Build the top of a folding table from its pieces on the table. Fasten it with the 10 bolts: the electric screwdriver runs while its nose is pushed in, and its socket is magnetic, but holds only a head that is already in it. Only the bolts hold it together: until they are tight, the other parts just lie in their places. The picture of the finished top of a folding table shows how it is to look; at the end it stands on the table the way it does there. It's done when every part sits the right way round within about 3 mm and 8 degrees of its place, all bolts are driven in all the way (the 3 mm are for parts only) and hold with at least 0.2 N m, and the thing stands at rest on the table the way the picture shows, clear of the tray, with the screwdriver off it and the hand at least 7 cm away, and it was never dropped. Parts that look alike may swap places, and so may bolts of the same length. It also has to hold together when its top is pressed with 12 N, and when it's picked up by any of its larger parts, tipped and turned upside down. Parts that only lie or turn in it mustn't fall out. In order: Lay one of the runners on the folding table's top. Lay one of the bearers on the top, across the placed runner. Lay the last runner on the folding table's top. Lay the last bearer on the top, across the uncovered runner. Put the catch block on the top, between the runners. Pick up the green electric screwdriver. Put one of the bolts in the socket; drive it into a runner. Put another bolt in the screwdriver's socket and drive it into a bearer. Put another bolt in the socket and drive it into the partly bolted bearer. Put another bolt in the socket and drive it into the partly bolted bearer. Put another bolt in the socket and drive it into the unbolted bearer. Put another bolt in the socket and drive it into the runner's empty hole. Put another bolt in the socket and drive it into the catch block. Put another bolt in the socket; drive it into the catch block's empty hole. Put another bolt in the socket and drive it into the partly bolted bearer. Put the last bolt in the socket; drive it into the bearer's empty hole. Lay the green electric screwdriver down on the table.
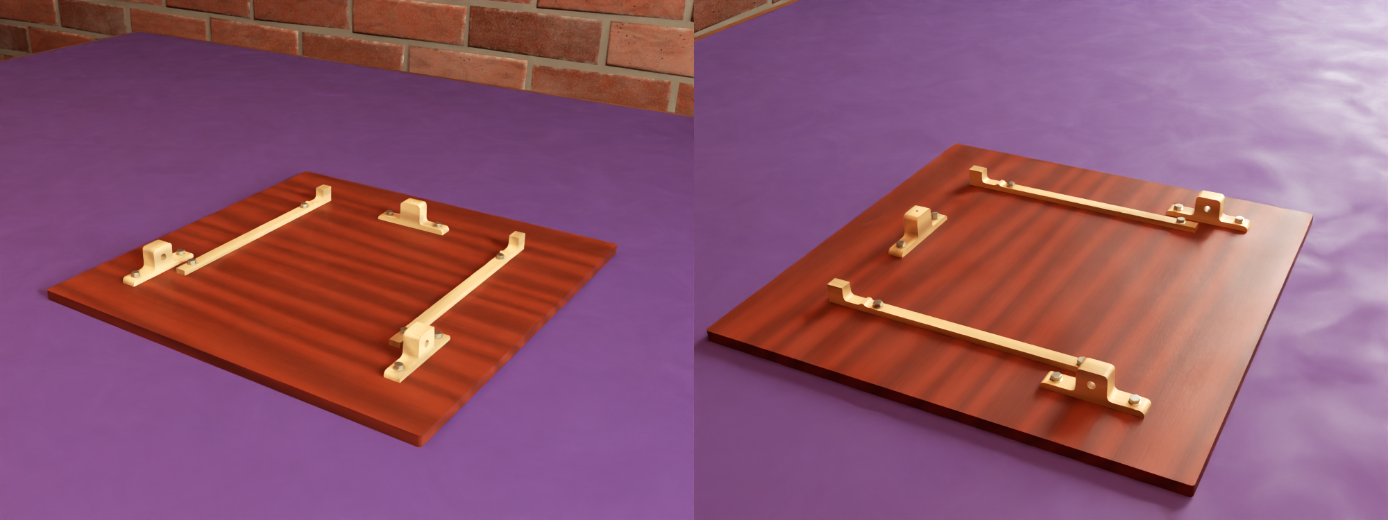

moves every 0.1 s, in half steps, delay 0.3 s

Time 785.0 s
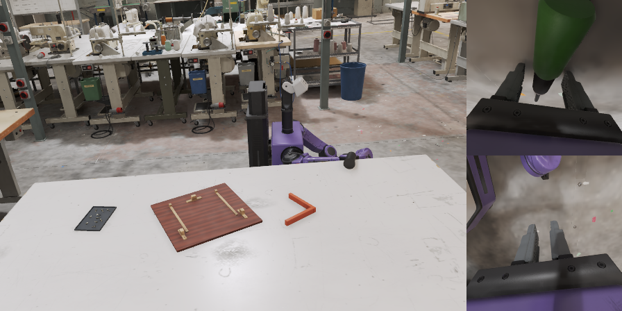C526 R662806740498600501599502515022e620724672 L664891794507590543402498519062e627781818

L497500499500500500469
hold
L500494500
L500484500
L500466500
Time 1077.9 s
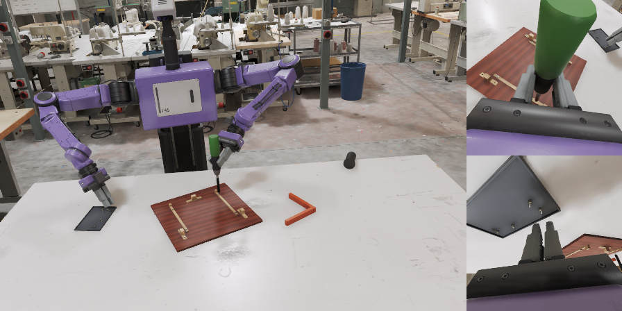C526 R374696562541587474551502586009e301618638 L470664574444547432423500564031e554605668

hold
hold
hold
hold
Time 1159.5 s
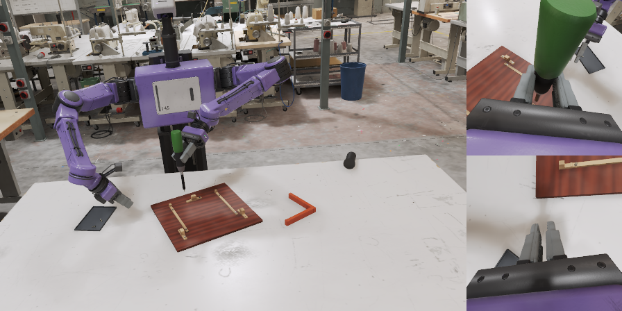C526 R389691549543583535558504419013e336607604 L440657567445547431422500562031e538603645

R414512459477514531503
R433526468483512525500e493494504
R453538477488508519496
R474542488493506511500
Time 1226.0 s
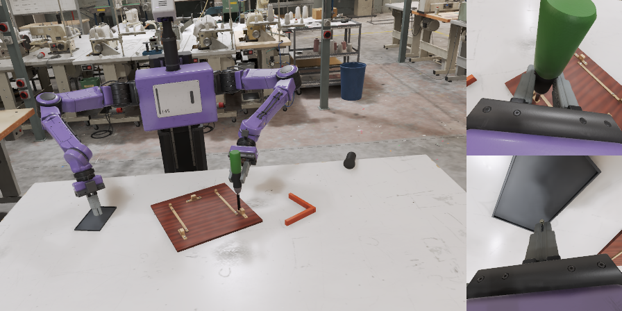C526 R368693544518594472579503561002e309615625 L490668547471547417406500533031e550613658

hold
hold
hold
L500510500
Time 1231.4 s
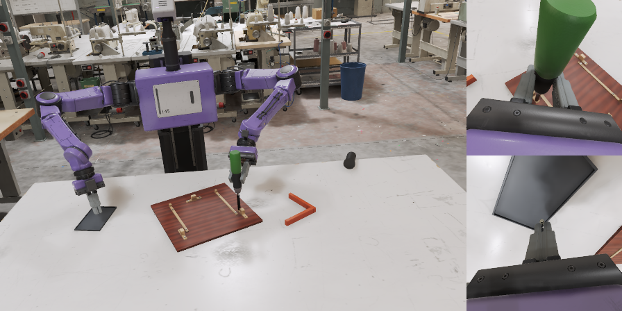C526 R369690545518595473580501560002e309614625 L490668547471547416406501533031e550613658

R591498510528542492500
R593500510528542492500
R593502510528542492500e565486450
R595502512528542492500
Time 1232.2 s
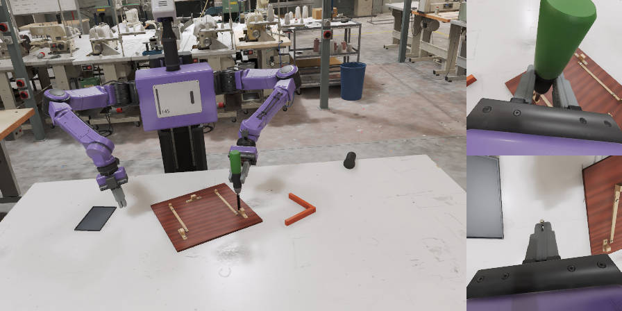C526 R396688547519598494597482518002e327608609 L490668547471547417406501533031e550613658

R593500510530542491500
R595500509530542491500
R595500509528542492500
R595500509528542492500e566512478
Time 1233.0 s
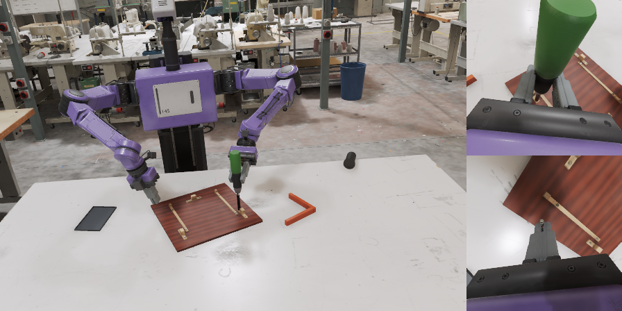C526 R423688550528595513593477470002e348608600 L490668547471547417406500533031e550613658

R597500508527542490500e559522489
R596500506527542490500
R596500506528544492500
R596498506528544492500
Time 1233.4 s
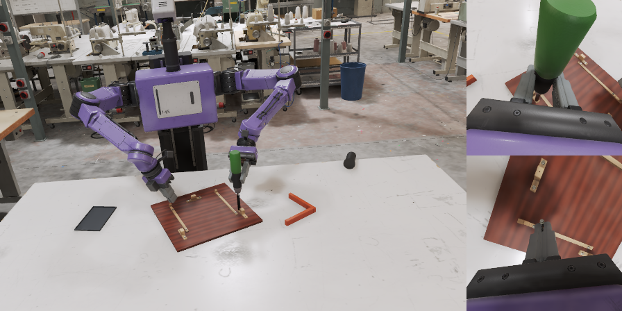C526 R437688552536591520582479447002e359611597 L490668547471547416406500533031e550613658

R596498506528542492500
R596498506528542492500
R593498506528542492500
R588504504525540491500e552530503
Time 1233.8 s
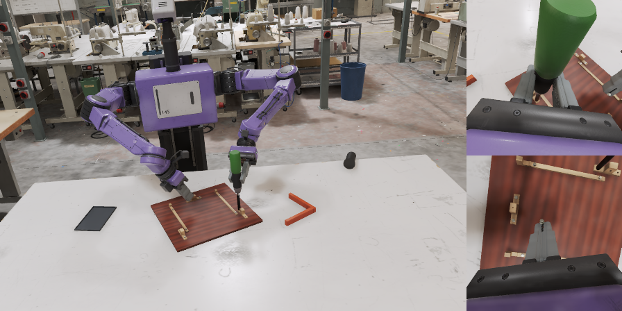C526 R452688553545586524566486427002e369614597 L490668547471547417406501533031e550613658

R575516503521534492500
R555534501517526494500
R535550499
R518556498
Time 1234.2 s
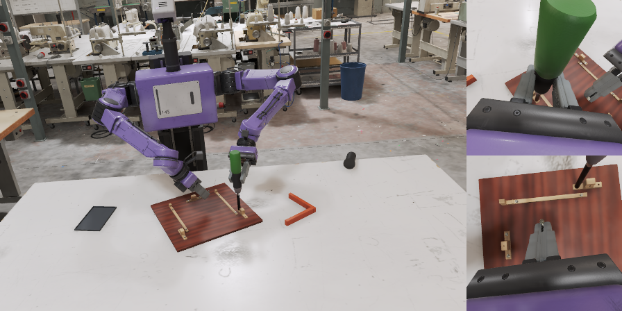C526 R465689554553581525548496413002e378618597 L490668547471547417406501533031e550613658

R506550499
R503540501
R502530499
R502524499
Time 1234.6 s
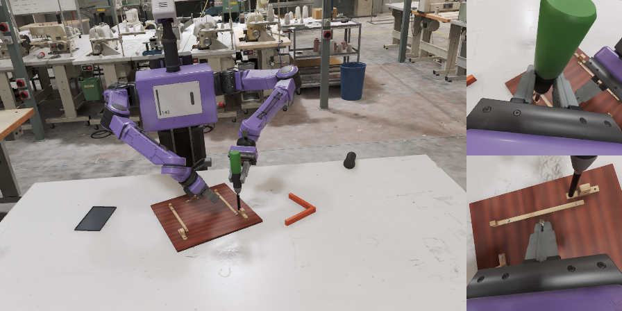C526 R471697555557578526540500409002e382625598 L490668547471547417406500533031e550613658

hold
R500510500
hold
hold
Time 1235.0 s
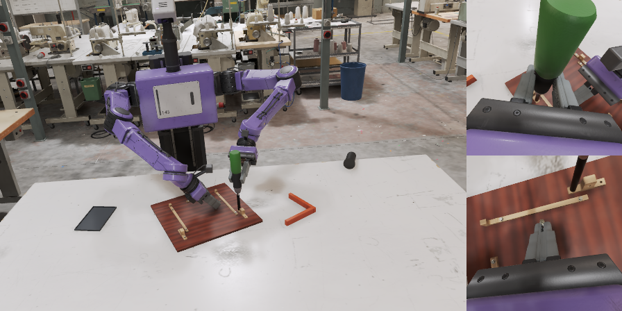C526 R471700555558578525540500408002e383627598 L490668547471547416406501533031e550614658

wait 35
L501508497503498501500
L502502499503496501500
L501492497503494501500
L501478497
R500504500 L502462499
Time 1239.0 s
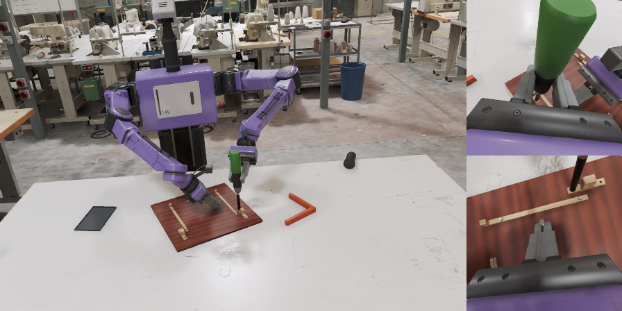C526 R471700555558578525540500408002e383627598 L490668547471547416405501533031e550613658

R500494500 L503440501
R497482499 L502438503
R497470499 L501444502
R498468501 L499458503
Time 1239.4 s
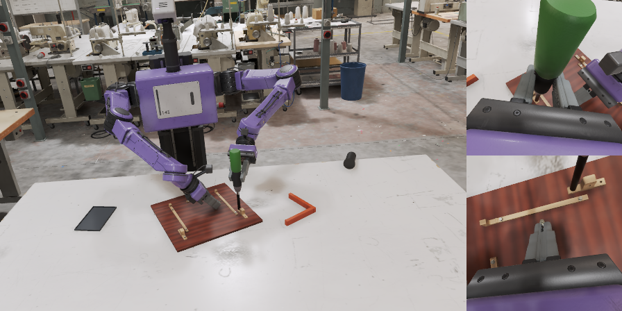C526 R471700555558578526540500408002e383626598 L490664546473548416405500530031e549610658

R498476501 L498472501
hold
hold
hold
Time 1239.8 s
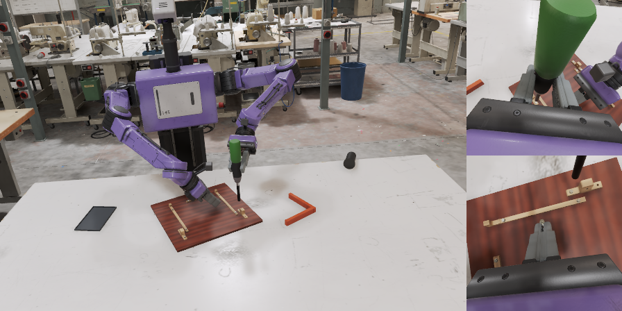C526 R471696555557578525540500408002e382623598 L490657547473548416405500530031e549605660

hold
hold
L499498503
hold
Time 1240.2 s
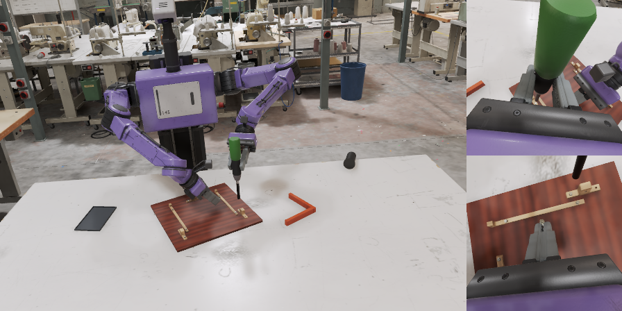C526 R471695555557578525540500408002e382623598 L490656546473548416405500530031e549605660

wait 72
L498496501
R498488501 L494486501
R494474501501502497500 L486470504500502500500
R472466504502502492500 L460460508500508500500
R445464506507504484500 L430454513499514498500
R414468506509504476500 L398456518499520498500
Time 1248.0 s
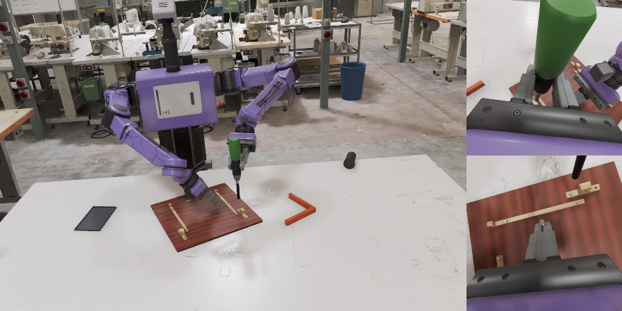C526 R471694555558578525540500408002e381622598 L490655547473548416405500531031e549604660

R394470507512504469500e360506498 L378458519497524499500
R382472507512504467500 L367460521498524501500
R381472510514504465500 L364460521498526501500
R392474508513504468500 L362458524500526500500
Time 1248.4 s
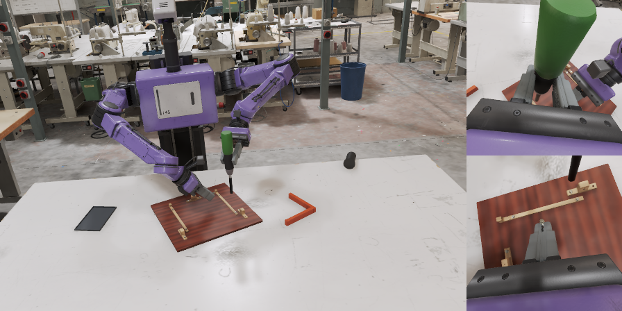C526 R463690555564572526538499408002e366619596 L479649548467548418407500537031e545599657

R405478507511504472500 L362456524500526500500
R425484504508502479500 L369458525500526500500
R446488503507502484500 L378462524500524500500
R466494502 L399480520498520501500
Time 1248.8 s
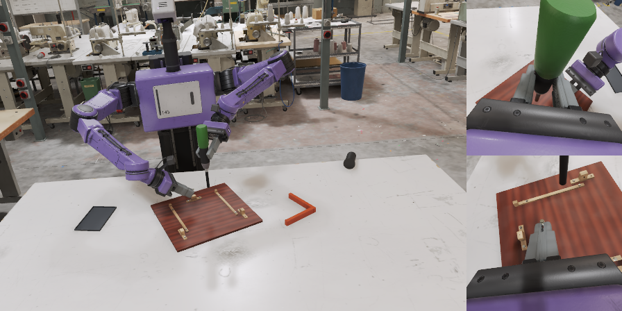C526 R444685556577557528535499406002e346622599 L456642552455548424414501551031e538594650

L423504517498516501500
R494498501501500497500 L451524512
L475530509
L490524506
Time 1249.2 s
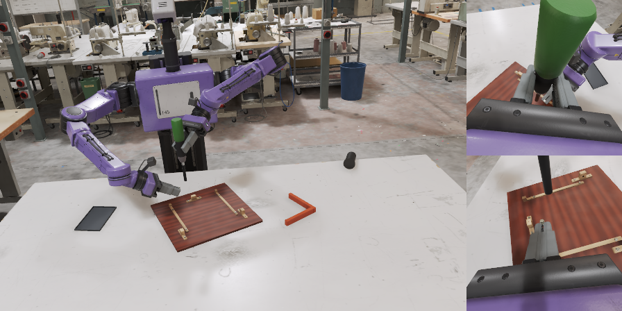C526 R437684557581551529534499406002e339624601 L440638555448548429420501560031e530590645

L498514504
hold
R498498501
hold
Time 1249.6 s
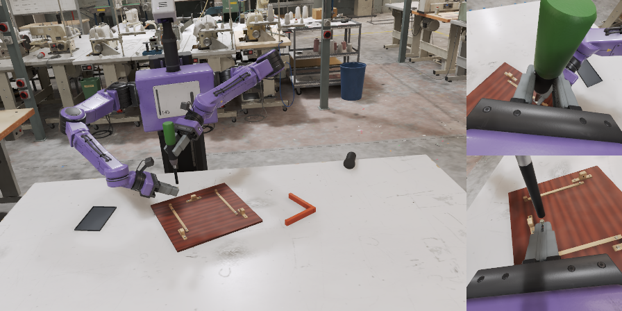C526 R437684557582550529534499406002e339624602 L435643556445547431422501562031e530593643

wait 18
L499504503
L500508504500502500500
L500510504
L500508504
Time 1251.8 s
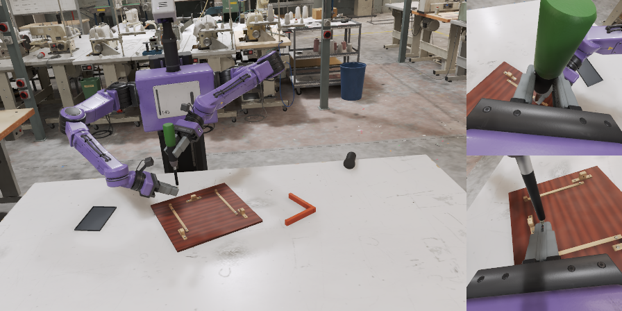C526 R436684557582550529534499406002e339624602 L435643556445547431422501562031e530594642

L499506503
L499506503
L501506502
L501506502
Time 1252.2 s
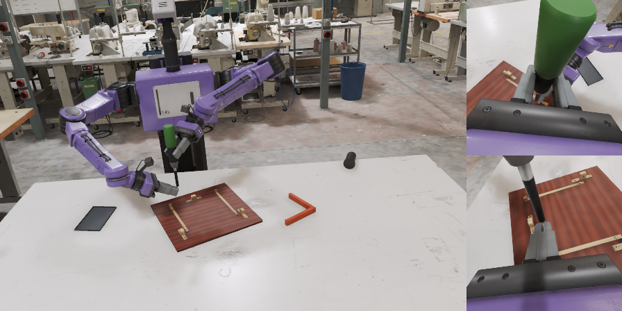C526 R436684557582550529534499406002e339624602 L435645556445548431422501563031e530595642

hold
hold
hold
hold
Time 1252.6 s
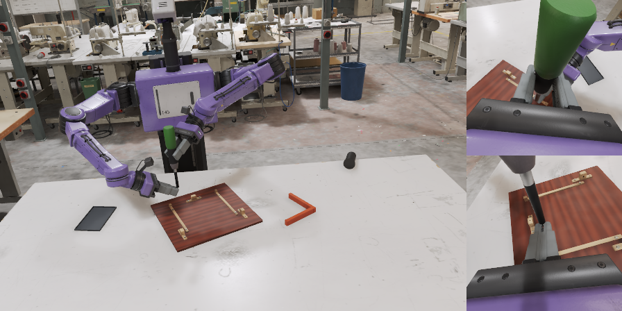C526 R436684557581550529534499406002e339624602 L435646556445547431422501563031e531596642

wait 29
R500498500500500500514
R501498502500500500511
hold
hold
R500496500
hold
hold
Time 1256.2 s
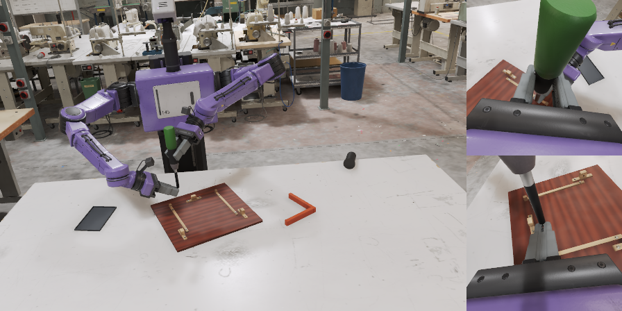C526 R437684557581551529534499406002e339624602 L435646557445548431422501563031e531596642

hold
R493504500
R478510495e490512504 L498490501
R458512489499502503500 L499482503
R431506479500508507503 L501466502
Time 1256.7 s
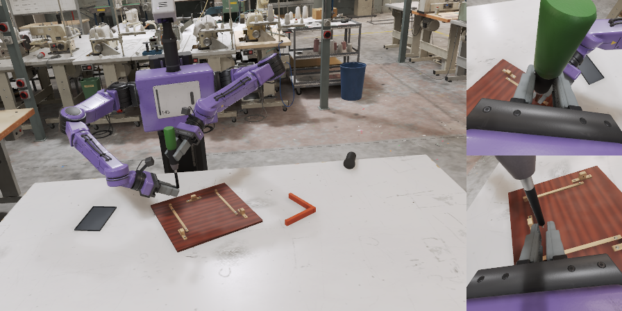C526 R437684557581550529534499406013e339624602 L435646556445548432422501563031e531596642

R407496475498516513496 L517462497500498500500
R386486476497522518500 L552472484500492500500
R375480477495526522500e420460550 L588494471500486500500
R369478475494528525500 L617512460498480501500
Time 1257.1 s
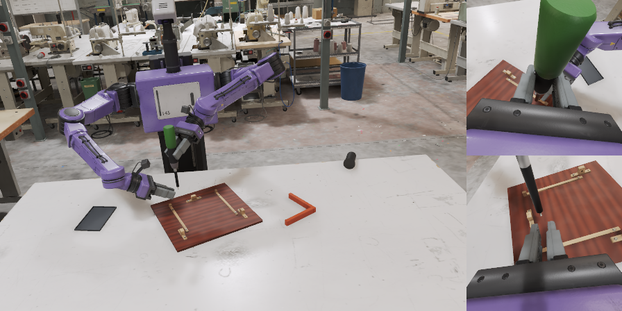C526 R430685554581552527532500405016e334624604 L435644556445548432422500563031e530593643

R375478474496528524493 L631524456498478501500
R389480477497524521500 L635528456498478501500
R408482482497520518500 L638530457500478500500
R431486487498516515500 L636530458500476500500
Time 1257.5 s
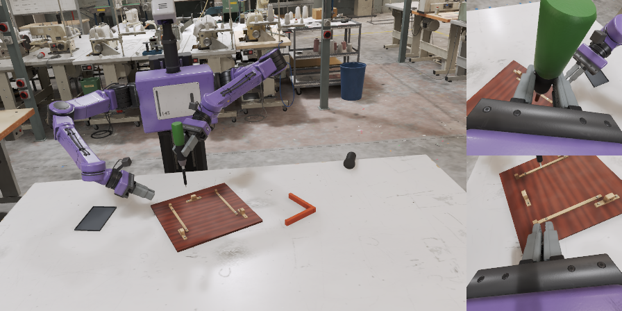C526 R408682550577563513517500401000e322617612 L451643551451547427417501556031e535594648

R453490492 L635530456500476500500
R474494495 L637530455500476500500
R487498498499502503500 L629532458500478500500
L616534463500482500500
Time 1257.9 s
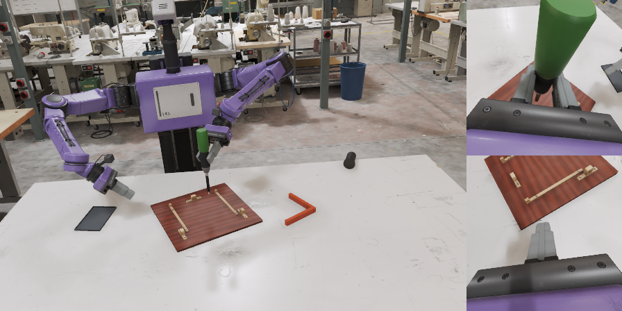C526 R396680547573569505508499400000e317614617 L469647545459547422412500547031e541598653

L591542472500486500500
L561552481500490500500
L535556488
L517550494
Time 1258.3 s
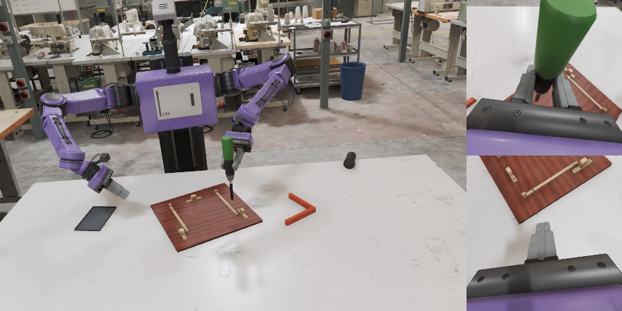C526 R393679547571570504506499400000e316614617 L489653538468547418407500537031e544601654

L508538497
L503522501
hold
hold
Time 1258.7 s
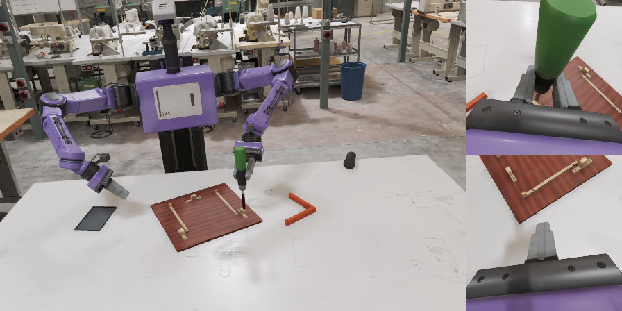C526 R393679547571570504506499400000e316614618 L495662536470548417406500534031e545608653

hold
hold
hold
hold
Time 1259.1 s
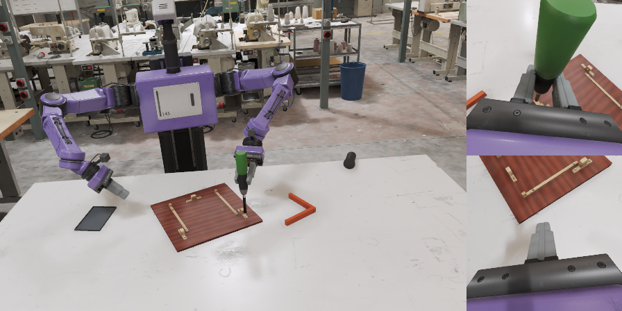C526 R393679547571570504506499400000e316614617 L495664536470548417406500534031e545609653

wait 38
L500500500
L500502500
L500504500
L501504502
L501504502
L499504503
hold
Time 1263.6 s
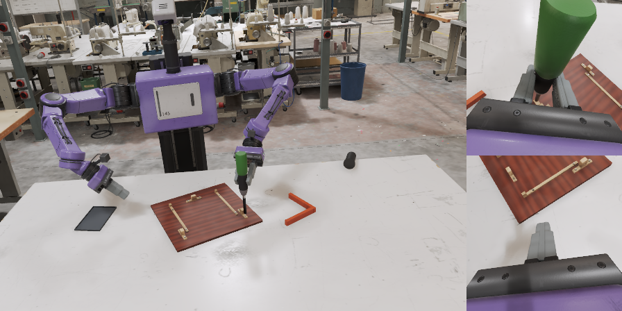C526 R393679547571570504506499400000e316614617 L495665536470548417406500534031e545610653

hold
hold
L500498500
hold
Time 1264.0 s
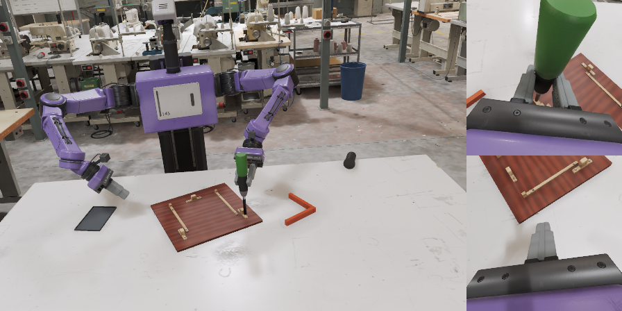C526 R393679547571570504506499400000e316614617 L495666536471548417406500534031e546610653

hold
hold
hold
hold
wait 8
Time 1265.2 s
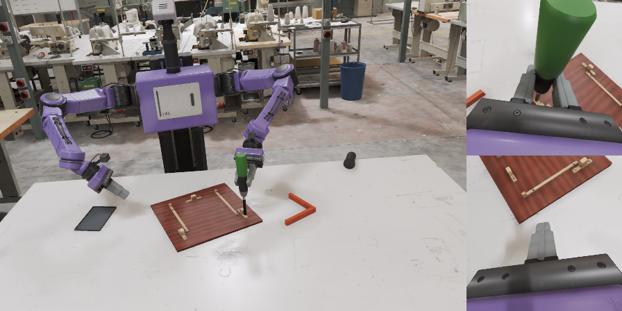C526 R393679547571570504506499400000e316614617 L495666536470548417406500534031e545610653

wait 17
R512500500 L499504503
R529500501 L501512502
R557502500501500497500 L501516502
R583504500500500496500 L501514502
R607510497500500493500
R623514494500500493500 L502514499
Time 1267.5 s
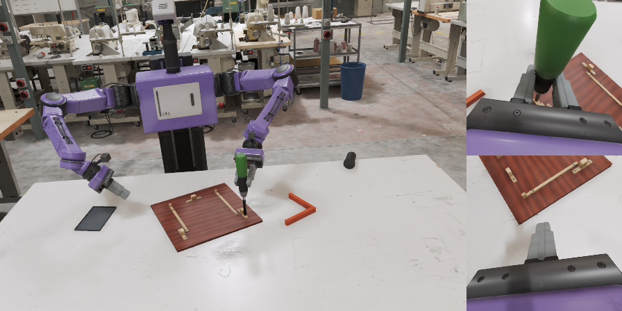C526 R396679547571570504506499400000e318613616 L495666536471548417406500534031e546611653

R634516492500500493500e570512450
R640516493500500493500
R642514494499500491500
R642514494501502490500 L502510499
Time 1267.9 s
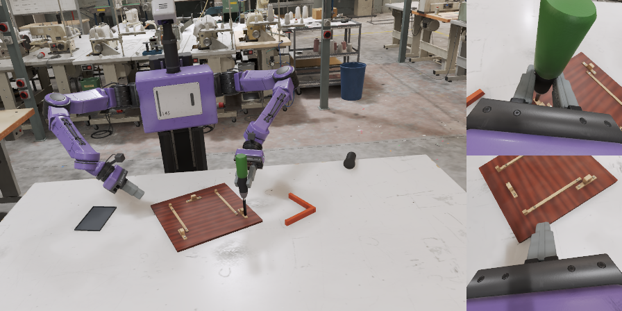C526 R412681547574567504506499400000e327613609 L495667536470547417406500534031e546612653

R643514496501502490500
R643514496
R642512497500500493500e599528469
R642512497499500491500 L502510499
